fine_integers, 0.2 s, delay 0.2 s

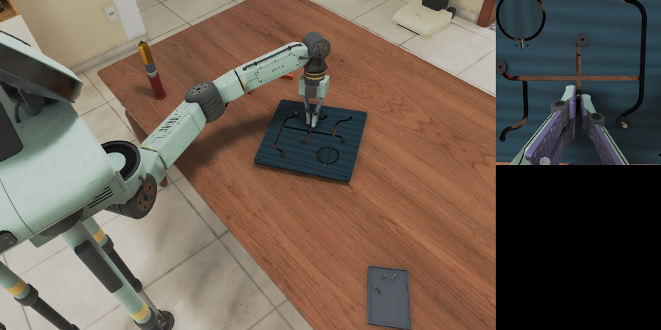R 851 52 43, -18 -15 -97, -55 83 -2, 6. Base. Camera 178 -700 1014, 31 57 -76, 80 -58 -11
85086,5202,4323,8415,-27943,1332,604,0,0,0

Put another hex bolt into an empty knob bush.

85085,5202,4123,8417,-27945,1334,0,1,-4,0
